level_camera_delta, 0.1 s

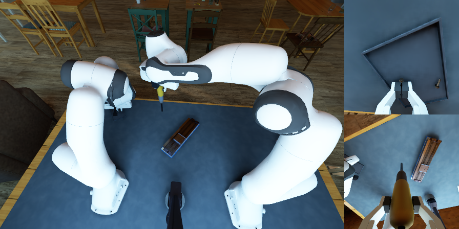R -63 551 576, 0 100 0, 91 0 -42, 34. L -400 887 689, 0 100 0, -100 0 -7, 2. Camera 904, 0 81 59, 100 0 0

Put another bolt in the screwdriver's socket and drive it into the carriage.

R500499500500500500466 L503481498500499499498
